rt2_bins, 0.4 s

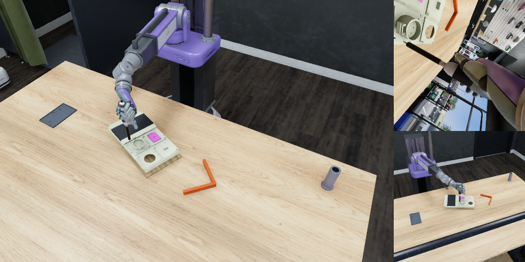R 823 249 216, 96 -2 -29, 0 100 -6, 0, tips 65 95 79, 21 44 87, 5 36 82, -11 35 78, -27 40 74. Base. Camera 1409 915 1021, -62 -34 -71, -49 87 1

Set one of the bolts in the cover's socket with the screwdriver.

0 126 128 130 128 128 128 255 128 128 128 128 128 128 128 128 128 128 128 128 128 128 128 128 128 128
